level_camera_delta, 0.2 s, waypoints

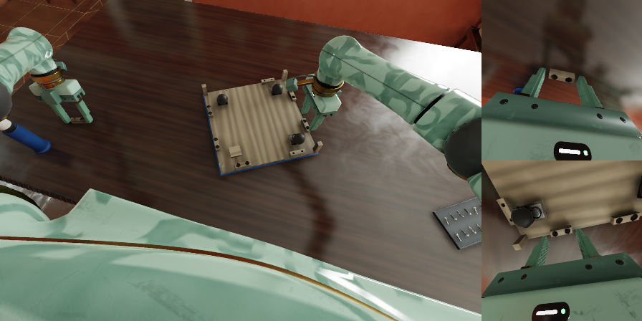R 206 507 388, -1 100 0, -24 -1 97, 54. L -527 544 414, 1 95 -31, 100 -1 1, 62. Base. Camera 1321, 0 90 44, 100 0 0

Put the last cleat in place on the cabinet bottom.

R500500500500500500500 L499500500500500500460 B500500500
